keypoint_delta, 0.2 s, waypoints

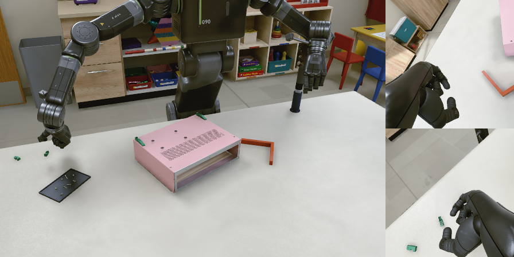R -540 719 1083, -70 70 11, 56 45 69, 14, tips 18 27 106, 17 67 108, 7 44 74, -10 40 66, -21 39 59. L 410 538 1141, 0 100 0, 29 0 96, 8, tips 17 -30 106, 18 -64 108, 6 -43 74, -10 -41 66, -22 -39 59. Base. Camera 792, 0 52 85, 100 0 0

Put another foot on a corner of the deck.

R495503501500499503494495496t500500500m500500500l500500500 L500500500499500496502500504t500500500i500500500m500500500r500500500l500500500 B500500500
